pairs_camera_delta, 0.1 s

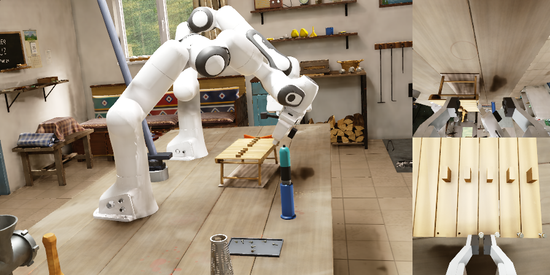R 283 13 1914, -42 82 38, 35 -24 91, 6. L 372 -84 2136, -6 98 -18, 93 -1 -36, 60. Camera 579, -9 -97 -22

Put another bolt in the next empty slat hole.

R: position x=+0 y=+0 z=+0 grip=+14 | L: position x=+0 y=+0 z=+0
